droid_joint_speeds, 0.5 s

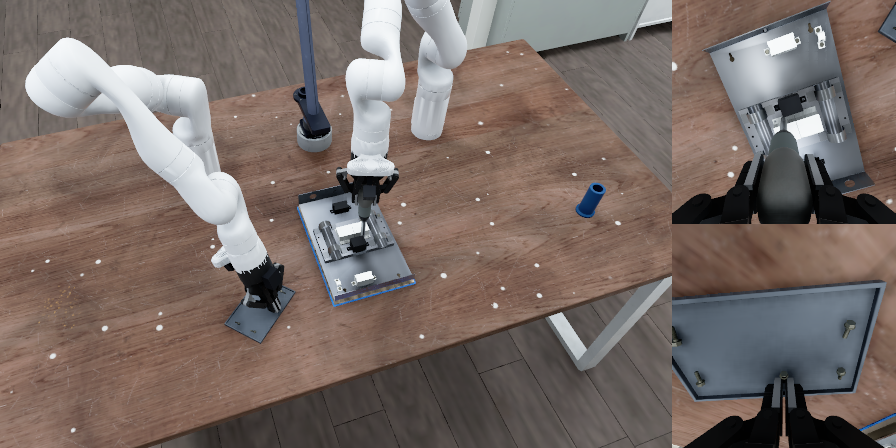R joints -30 50 -47 121 80 24 142, 503 -257 30, 25 19 -95, -61 79 0, 2. L joints 69 31 37 94 -21 61 -6, 395 -2 184, 1 0 -100, -34 -94 0, 34. Camera 1131 -337 1096, -58 21 -78, 32 95 1

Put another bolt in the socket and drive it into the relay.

[-0.08, -0.05, -0.12, -0.01, -0.19, 0.08, 0.17, 1.00, 0.00, 0.00, 0.00, 0.00, 0.00, -0.01, 0.00, 1.00]
